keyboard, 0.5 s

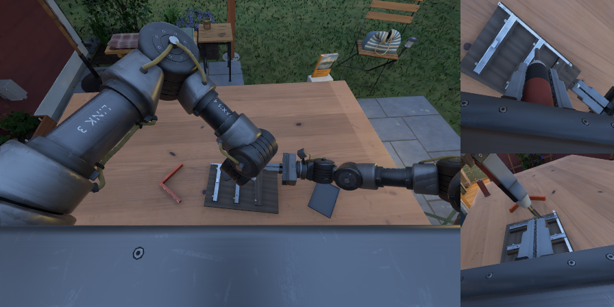R 122 608 290, -97 20 16, 17 0 99, 2. L 31 582 273, 3 91 41, 94 -17 31, 31. Base. Head 0 60. Camera 759, 0 87 50, 100 0 0

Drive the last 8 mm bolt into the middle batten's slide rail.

R> a81 f37 w12 x2 L> a38 r70 w33 k22 j2 x21
